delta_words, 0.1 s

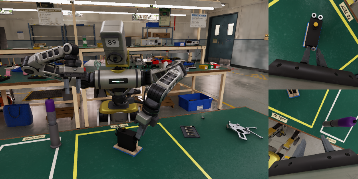R -308 252 839, 3 97 -24, -58 -18 -79, 52. L 23 390 663, -29 94 19, 55 0 83, 21. Base. Camera 1234, 0 28 96, 100 1 0

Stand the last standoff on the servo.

R right 0 L right 3 up 12 near 1 B500500500
